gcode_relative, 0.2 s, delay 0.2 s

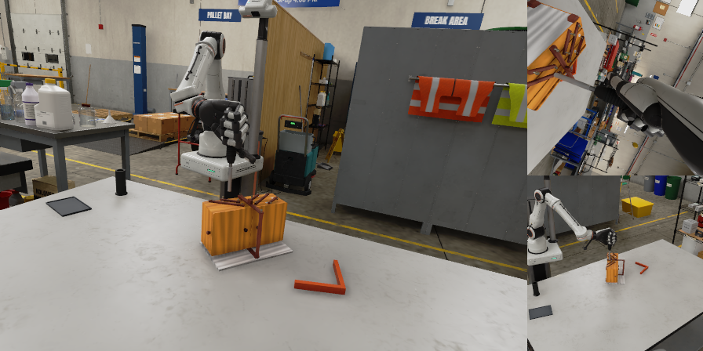R 566 529 328, 68 66 -33, -69 72 2, 0, tips 92 136 113, 31 50 89, 8 51 79, -17 52 71, -42 62 70. Base. Camera 1172 1025 503, -81 -51 -30, -56 82 10

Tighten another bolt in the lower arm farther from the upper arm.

G91 G1 X2.6 Y-4.9 Z-1.8 A0.0 B0.0 C0.0 S0.5
